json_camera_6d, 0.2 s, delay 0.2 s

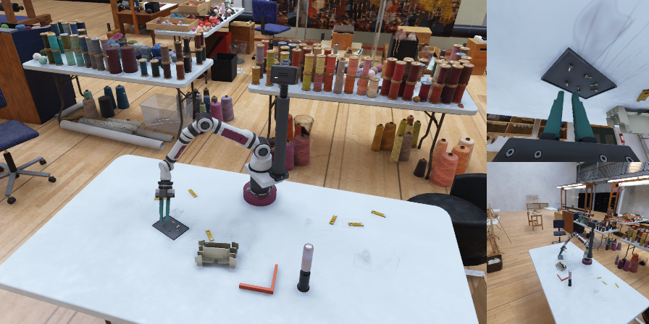R -361 261 1659, -2 100 -7, 100 2 -7, 15. Camera 1174, 0 -84 -55
{"arm": {"position": [-0.361, 0.261, 1.659], "rotation": [0.063, 0.074, 0.995, 0.998, 0.019, -0.065], "gripper": 0.015}}

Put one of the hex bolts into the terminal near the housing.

{"arm": {"position": [-0.364, 0.266, 1.664], "rotation": [0.034, 0.101, 0.994, 0.999, 0.024, -0.037], "gripper": 0.015}}
